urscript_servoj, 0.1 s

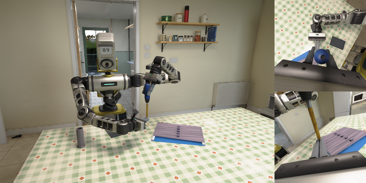R joints 58 -7 -57 46 -53 81 -87, 405 190 123, -57 81 -11, 82 57 -2, 2. L joints 104 64 -72 111 -64 86 -13, 403 191 295, 20 -47 -86, -92 -39 0, 34. Torso joints 307. Base. Camera 1322 -116 554, -93 25 -25, 26 96 0
servoj([1.0187, -0.1234, -0.9964, 0.8112, -0.9320, 1.4202, -1.5230]) # right
rq_move(251) # right
servoj([1.8179, 1.1117, -1.2497, 1.9445, -1.1220, 1.5092, -0.2203]) # left
rq_move(177) # left
set_torso([0.307])
set_base([0.000, 0.000, 0.0000])

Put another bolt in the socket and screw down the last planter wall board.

servoj([1.0177, -0.1244, -0.9967, 0.8079, -0.9324, 1.4211, -1.5261]) # right
rq_move(219) # right
servoj([1.8179, 1.1141, -1.2476, 1.9454, -1.1202, 1.5057, -0.2219]) # left
rq_move(255) # left
